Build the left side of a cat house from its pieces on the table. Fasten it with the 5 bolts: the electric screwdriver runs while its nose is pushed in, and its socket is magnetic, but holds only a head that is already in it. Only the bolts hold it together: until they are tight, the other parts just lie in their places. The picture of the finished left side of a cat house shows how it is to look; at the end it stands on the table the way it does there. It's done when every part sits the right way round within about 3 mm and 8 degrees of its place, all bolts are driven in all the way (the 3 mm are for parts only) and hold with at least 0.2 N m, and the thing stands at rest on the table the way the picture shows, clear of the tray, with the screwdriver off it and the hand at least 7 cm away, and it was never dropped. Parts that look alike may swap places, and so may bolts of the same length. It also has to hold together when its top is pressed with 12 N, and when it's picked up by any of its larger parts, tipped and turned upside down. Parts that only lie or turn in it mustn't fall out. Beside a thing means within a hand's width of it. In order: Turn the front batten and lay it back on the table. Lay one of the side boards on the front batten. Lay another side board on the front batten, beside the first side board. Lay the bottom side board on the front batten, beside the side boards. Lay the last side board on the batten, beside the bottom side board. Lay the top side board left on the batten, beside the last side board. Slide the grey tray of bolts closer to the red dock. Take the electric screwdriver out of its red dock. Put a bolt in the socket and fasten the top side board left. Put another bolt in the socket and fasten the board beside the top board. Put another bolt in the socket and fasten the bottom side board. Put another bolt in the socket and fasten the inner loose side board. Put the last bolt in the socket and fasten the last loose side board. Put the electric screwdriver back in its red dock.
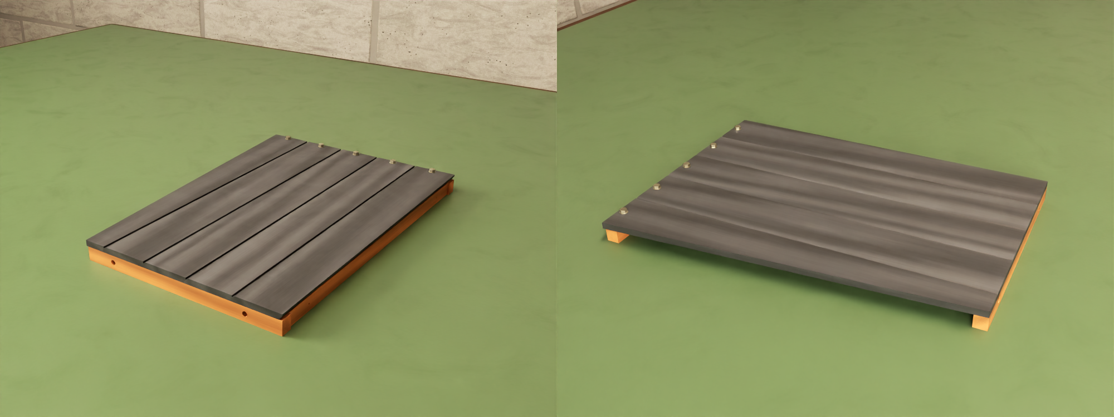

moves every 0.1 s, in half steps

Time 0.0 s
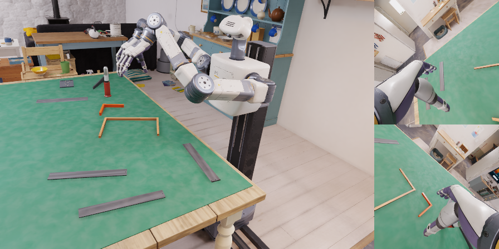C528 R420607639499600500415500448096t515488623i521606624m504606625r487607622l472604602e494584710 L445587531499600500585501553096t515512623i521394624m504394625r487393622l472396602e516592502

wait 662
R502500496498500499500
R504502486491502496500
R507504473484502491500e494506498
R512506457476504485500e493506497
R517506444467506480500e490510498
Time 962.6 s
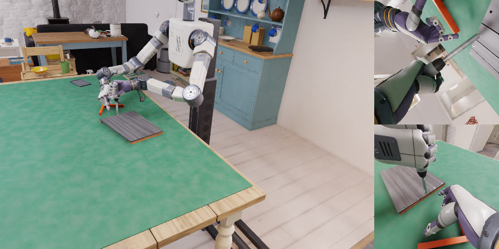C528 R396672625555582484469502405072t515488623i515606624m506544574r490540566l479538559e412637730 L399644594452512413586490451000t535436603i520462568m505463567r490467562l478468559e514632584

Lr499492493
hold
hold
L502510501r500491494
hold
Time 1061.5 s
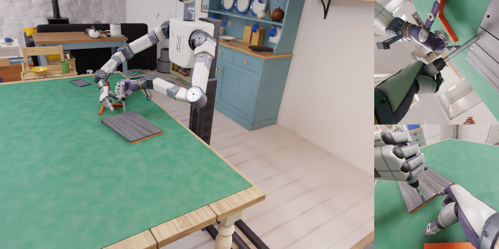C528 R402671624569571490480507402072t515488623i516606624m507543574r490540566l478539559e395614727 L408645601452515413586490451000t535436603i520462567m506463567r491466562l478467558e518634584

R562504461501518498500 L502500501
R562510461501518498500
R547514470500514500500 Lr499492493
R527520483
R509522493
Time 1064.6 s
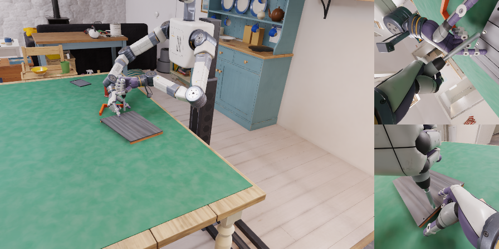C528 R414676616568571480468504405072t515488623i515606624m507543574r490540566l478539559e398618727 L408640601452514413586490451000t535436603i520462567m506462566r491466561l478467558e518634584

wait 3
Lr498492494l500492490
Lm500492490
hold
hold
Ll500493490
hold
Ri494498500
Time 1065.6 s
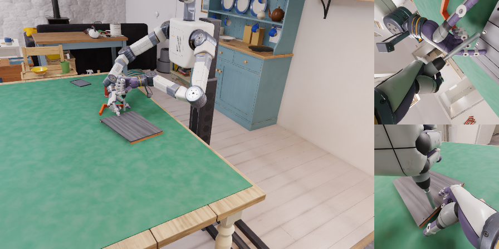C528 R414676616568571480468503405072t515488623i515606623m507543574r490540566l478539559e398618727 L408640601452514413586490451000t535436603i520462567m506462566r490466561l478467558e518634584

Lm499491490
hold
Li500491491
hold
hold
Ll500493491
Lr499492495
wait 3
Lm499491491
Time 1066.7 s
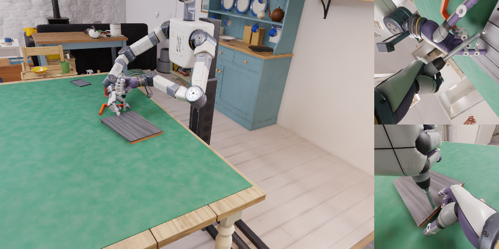C528 R414676616568571480468503405071t515488623i515606624m507543574r490540566l478539559e398618727 L408640601452514413586490451000t535436603i520462567m505462567r491466562l478467558e518634584

Li501491491
hold
hold
Lm500492491
hold
Ri494498500
hold
R498514504
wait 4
Ri494497500
hold
hold
hold
Ll499493491
hold
hold
Ll500493491
Ri494496500 Lm499491491
hold
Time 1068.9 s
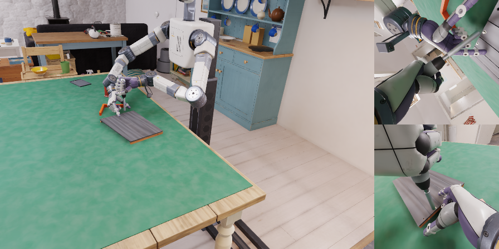C528 R414676616568571480468504405072t515488623i515606623m507543574r490540566l478539559e398618727 L408640601452514413586490451000t535435603i520461567m506462566r491466561l478467558e518634584

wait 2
Li500492491
Ri495494501
Ri495493501
Ri495492502
Ri495490502
Ri495489502
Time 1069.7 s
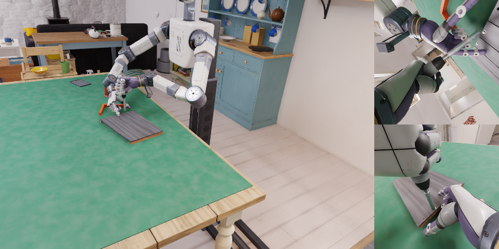C528 R413676616568571480468503405071t515488623i515605624m507543574r490540566l478539559e398618727 L408640601452514413586490451000t535435603i520461567m505462566r491466561l478467558e518634584

Ri495489502
R500512504i495488502 L498498499
R499506506i495488502 L498490499
R501494507i496487503e487480499 L498480499
R499480508i496488502 L500472500
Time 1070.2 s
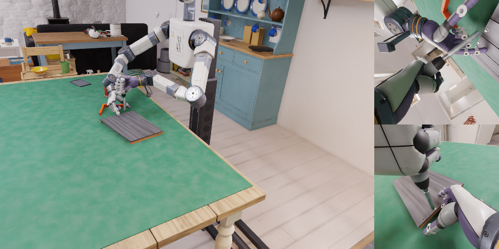C528 R413675616568571480468504405068t515488623i513600625m507543574r490540566l478539559e397617727 L408639601452514413587490451000t535435603i520461567m505462566r491466561l478467558e517633583

R495460513t500511501i501485499 L500468500
R487440521i503493495 L502466501
R481426533t500513501i503494490 L502472501e489488491
R473422547t500509496i503492483 L499480502i501492490
R468418556t500511490i502491487e477448560 L499490502r498492495
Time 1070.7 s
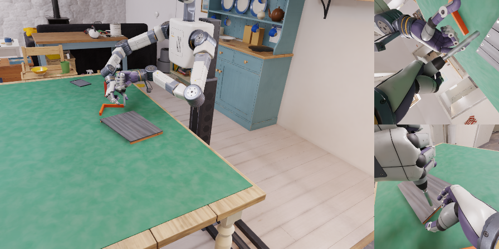C528 R411662621568571482468506405047t516501624i515583619m507543574r490540566l478539559e391607735 L408632601452514413586490451000t535435603i520461567m505462566r491466561l478467558e515631581

R464416559t500513483i501491492
R465412557t500511485i501491498 L500498500
R470412550t501511491i502488499
R477406538t501510497i501489500
R485402526t501512499i500495500e490448528
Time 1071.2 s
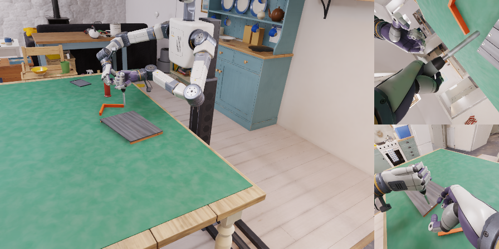C528 R402638636568571482468506406018t517521606i518565608m507543574r490540566l478539559e387596749 L408631601452514413586490451000t535436603i520462566m505462566r490466561l478467558e515630581

R490398513i500497500
R497398501t501506500 Li500492491m499491492
R508404486t500498500i500498499
R517414470t500501498i501493497m500500498r500500498l501500499e490456472
R529430453t500508496i502488494m500500497r500500497l501500497
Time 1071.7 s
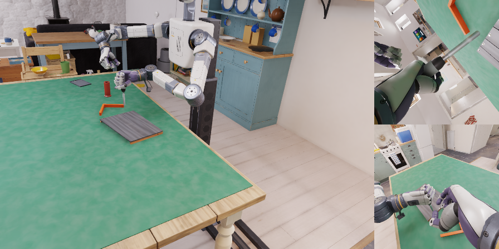C528 R402614635568571482468506405008t517528606i518560607m507543574r490540565l479539559e385584749 L408631601452514413586490451000t535435603i520462566m505462566r490466561l478467558e515630581

R540442437t501511495i502488494m500500497r500500497
R545456430t501508497i501495498m500500497r500500497
R542464431t500497503i498510505m499500502r500500502l500500502 Ll501492492
R534474445r500500502e501476446
R523480462m500500502 Lm500492491e500500500
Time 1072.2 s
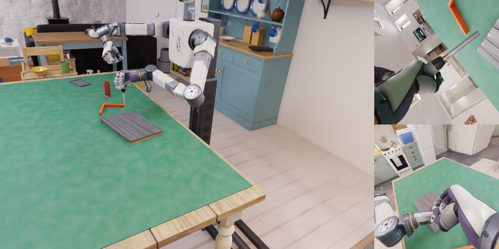C528 R411603620568571482468507405000t518536604i519556605m506543572r490540563l479539557e384577734 L408631601452514413587490451000t535435603i520461566m505462567r490466561l478467558e515630581

R513490479m500500502r500500502l500500502e500488478 Ll500493491
Rt500499501 L501502503r499492494l499492490
R501496498
hold
hold
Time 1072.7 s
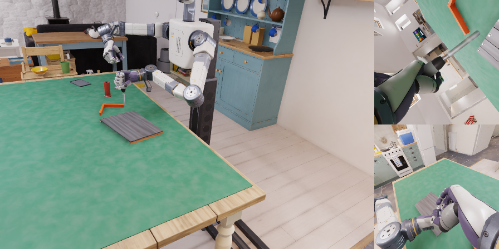C528 R413601616568571482468507405005t517533606i518561607m506543574r490540566l479539560e384575731 L408631601452514413587490451000t535435603i520461566m506462566r491466561l478467558e515631581

hold
hold
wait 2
Lm499492491
hold
B500495506
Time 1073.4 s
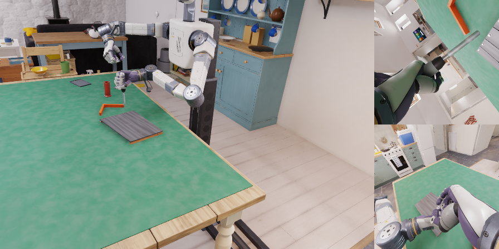C528 R413601616568571482468506405005t517533606i518561607m506543574r490540566l479539560e384575731 L408631601452514413586490451000t535435603i520461566m505462566r491466561l478467558e515631581

B501487516
Lr499492495l499492491 B500477527
B499468538
B499459548
B497451557
